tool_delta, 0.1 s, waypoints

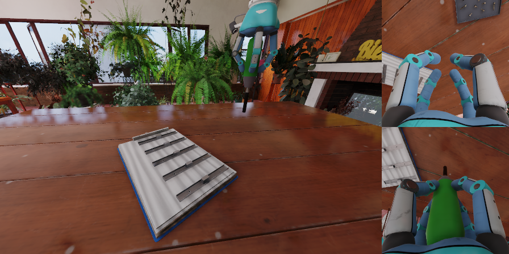R 164 1 379, 0 100 0, 95 0 -31, 27, tips 0 -21 122, 20 0 122, 0 20 123, -21 0 122. L -392 0 191, 0 100 1, -94 0 -33, 24, tips 0 19 123, 19 0 123, 0 -18 123, -19 0 123. Base. Head -29 25. Camera 247, 0 42 91, 100 0 0

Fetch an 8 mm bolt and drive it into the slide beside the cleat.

R500485501499500499484t500531479i461502468m500458464r539502469 L504513502501500499501t500500500i500500500m500499500r500500500 E501500
